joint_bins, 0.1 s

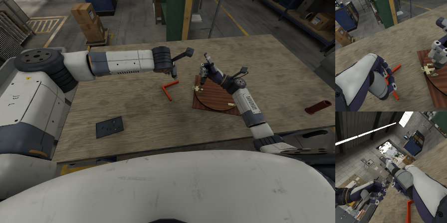R joints 13 36 -8 86 135 -51 -5, 565 -217 214, -4 100 8, 99 2 15, 0, tips 68 94 79, 22 37 68, 5 32 61, -11 30 60, -28 38 70. L joints 86 13 -96 95 47 -65 101, 570 -111 180, 0 -34 -94, -100 -1 0, 0, tips 17 -37 106, 19 -56 108, 6 -43 74, -10 -40 66, -22 -39 60. Torso joints 676. Base. Camera 115 -8 610, 49 -6 -87, -13 -99 0

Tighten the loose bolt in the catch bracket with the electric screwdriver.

128 129 128 129 128 128 129 0 128 128 128 128 128 128 128 128 128 128 128 128 128 128 128 128 128 128 128 128 128 128 0 128 128 128 128 128 128 128 128 128 128 128 128 128 128 128 128 128 128 128
